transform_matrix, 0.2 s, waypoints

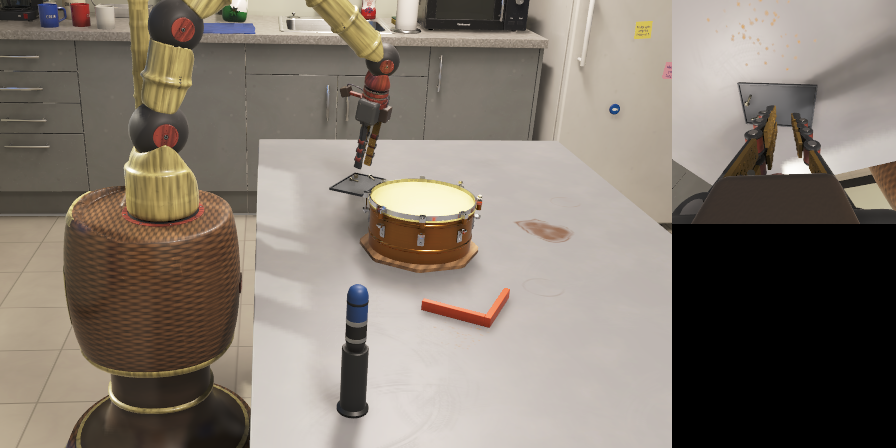R 511 259 84, -11 22 -97, -52 -85 -13, 22. Base. Camera 264 -1623 694, 9 92 -39, 100 -8 3
matrix: 0.849 -0.516 -0.115 0.511 -0.485 -0.847 0.218 0.259 -0.209 -0.129 -0.969 0.084; gripper: 0.022
base: 0.000 0.000 0.000

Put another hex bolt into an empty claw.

matrix: 0.932 -0.358 -0.051 0.489 -0.345 -0.923 0.173 0.309 -0.109 -0.144 -0.984 0.050
base: 0.000 -0.001 0.000
